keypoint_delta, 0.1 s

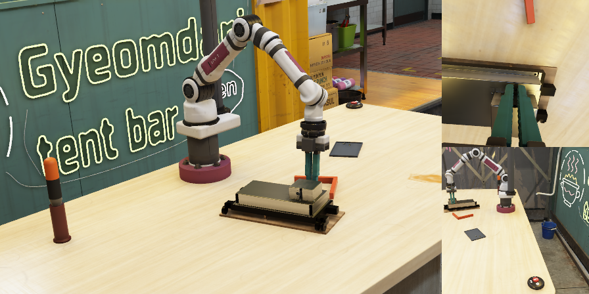R 202 667 1652, -6 99 -11, 86 0 -50, 6. Camera 748, -2 31 95, 100 7 0

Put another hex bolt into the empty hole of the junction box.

R500501500505501497497501502
